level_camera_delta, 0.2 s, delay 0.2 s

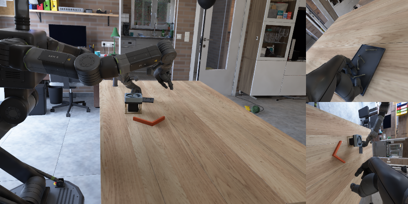R 87 286 1129, 52 81 28, -59 10 80, 11, tips 15 29 125, 15 66 125, 6 43 74, -10 40 66, -22 39 60. L -86 538 1688, 11 99 -9, -61 -1 -79, 4, tips 17 -33 106, 18 -60 108, 6 -43 74, -10 -40 66, -21 -39 59. Base. Camera 536, 2 31 95, 100 -5 0

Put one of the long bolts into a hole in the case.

R500500500500500500501t500500500i500500500m500500500r500500500l501500500 L500500500500500500497t501495498i501505498m500500497r500500497l501500497 B500500500
